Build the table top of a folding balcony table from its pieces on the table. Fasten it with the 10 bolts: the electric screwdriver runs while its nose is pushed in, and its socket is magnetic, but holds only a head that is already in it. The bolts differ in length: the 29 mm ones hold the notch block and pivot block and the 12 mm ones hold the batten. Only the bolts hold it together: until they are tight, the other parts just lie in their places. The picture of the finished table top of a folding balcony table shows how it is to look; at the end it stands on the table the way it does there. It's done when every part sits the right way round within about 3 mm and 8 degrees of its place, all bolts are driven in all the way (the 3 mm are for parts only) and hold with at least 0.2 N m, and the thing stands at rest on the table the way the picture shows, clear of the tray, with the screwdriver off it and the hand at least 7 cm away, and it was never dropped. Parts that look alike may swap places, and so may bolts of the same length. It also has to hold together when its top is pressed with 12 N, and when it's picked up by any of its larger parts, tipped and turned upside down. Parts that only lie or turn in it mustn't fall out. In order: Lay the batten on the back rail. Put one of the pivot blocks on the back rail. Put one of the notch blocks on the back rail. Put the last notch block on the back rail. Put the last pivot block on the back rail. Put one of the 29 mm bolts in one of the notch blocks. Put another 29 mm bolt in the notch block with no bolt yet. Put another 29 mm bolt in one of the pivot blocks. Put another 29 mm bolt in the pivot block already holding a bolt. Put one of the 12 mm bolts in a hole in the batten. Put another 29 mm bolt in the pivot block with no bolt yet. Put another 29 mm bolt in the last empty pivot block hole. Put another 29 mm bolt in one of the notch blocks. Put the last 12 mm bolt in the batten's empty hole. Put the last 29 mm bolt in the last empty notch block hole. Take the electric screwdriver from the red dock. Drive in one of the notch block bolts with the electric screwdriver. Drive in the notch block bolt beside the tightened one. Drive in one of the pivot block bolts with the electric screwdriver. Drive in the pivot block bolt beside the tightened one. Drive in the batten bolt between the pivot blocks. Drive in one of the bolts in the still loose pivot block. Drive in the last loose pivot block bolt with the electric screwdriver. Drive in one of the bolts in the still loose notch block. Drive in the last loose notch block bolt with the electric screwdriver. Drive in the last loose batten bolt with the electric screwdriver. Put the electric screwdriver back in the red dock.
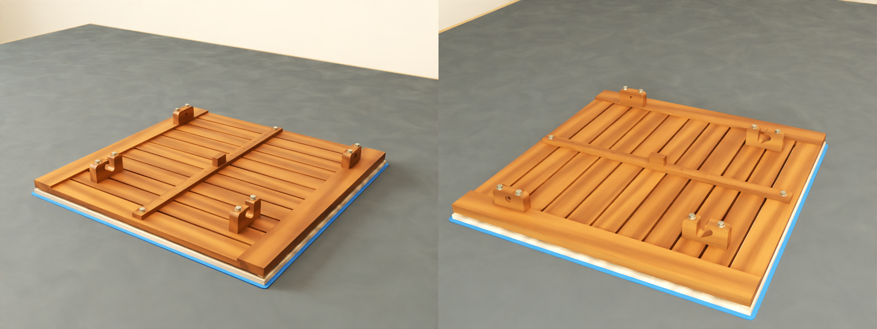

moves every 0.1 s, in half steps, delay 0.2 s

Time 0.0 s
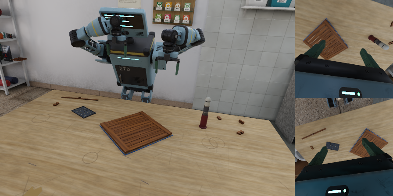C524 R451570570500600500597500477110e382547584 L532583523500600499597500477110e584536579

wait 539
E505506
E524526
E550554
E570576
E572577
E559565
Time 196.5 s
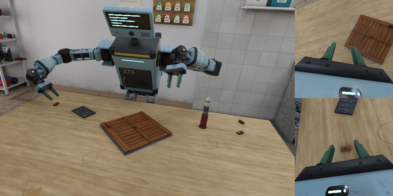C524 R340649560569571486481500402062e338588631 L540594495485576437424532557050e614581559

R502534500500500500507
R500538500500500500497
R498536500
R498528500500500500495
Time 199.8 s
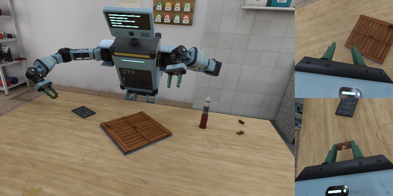C524 R340646560569571486481500402043e338587632 L540594495485576437424532557050e614581559

R500500500
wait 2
B500502500
B500506500
B500509500
B500512500
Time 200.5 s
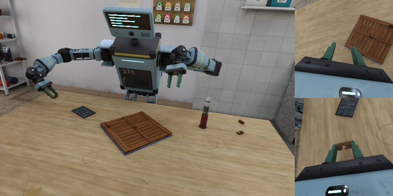C524 R341646559570570486481500402043e339586632 L541594495485576437424532557050e615581559

B500514500
B500517500
B501519500
B501522500
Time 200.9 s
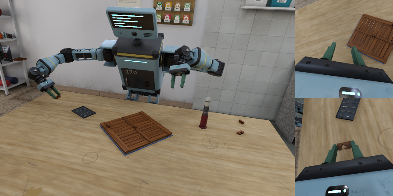C524 R347646558570571486481500402043e345586630 L547594493485576437424532557050e621581558

B500525500
B500527499
B500529499
B500531500
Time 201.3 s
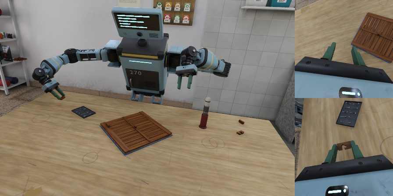C524 R357646555570571486481500402043e355587628 L557594491485576437424532557050e631581555

B501533500
B501534500
B500535500
B500537500
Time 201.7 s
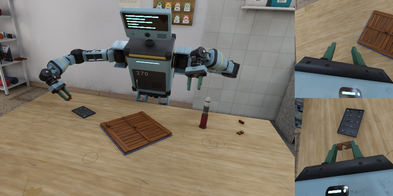C524 R371646552569571486480500402043e369586624 L571594487485576437424532557050e645581551

L500500500 B501538499
B501538499
B500539500
B500540500
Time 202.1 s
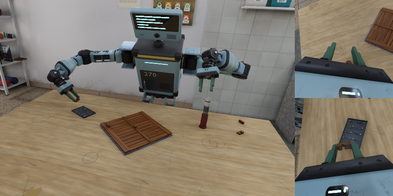C524 R387646548569571486480500402043e385586621 L587594483485576437424532557050e661581547

B500539500
B501539500
B501539500
B501538499
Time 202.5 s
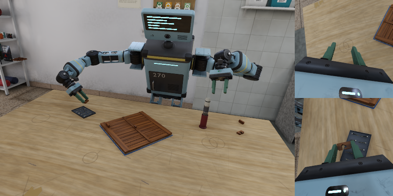C524 R402646545569571486480500402043e397586618 L602594479485576437424532557050e674581544

B500537499
B500536500
B500535500
B501534500
